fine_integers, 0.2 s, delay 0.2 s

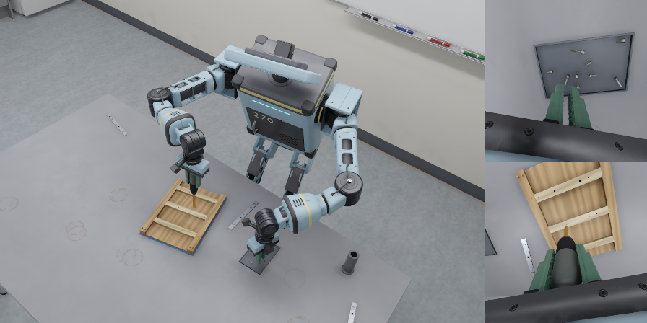R 534 -124 969, -1 0 -100, 0 -100 0, 31. L 589 207 807, 0 0 -100, -90 43 0, 9. Base. Camera 1486 517 2212, -65 -30 -70, -48 87 7
53404,-12368,96950,-31392,49,87,3061,58917,20662,80668,16763,-26502,24,904,0,0,0

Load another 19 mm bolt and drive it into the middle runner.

53370,-12385,96312,-31372,8,88,0,58914,20662,80697,16773,-26497,35,952,-2,-13,2
